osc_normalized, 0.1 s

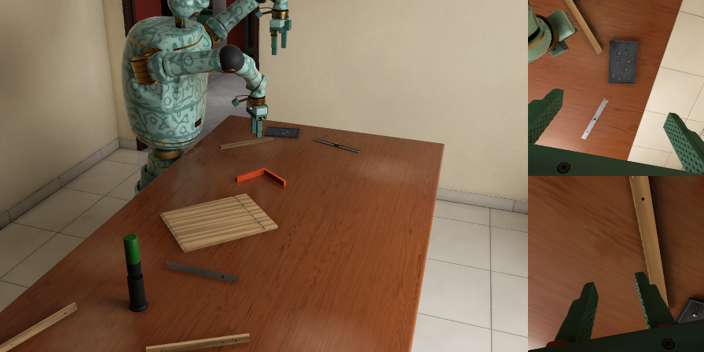R 403 31 68, 0 0 -100, -67 74 0, 42. L 441 190 377, 0 0 -100, 0 100 0, 110. Base. Camera 1132 -1957 937, -30 84 -45, 94 33 1

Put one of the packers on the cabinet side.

[-0.018, 0.071, -0.045, 0.000, 0.001, 0.007, 0.24, 0.000, 0.000, 0.000, 0.000, 0.000, 0.000, -1.00, 0.000, 0.000, 0.000]
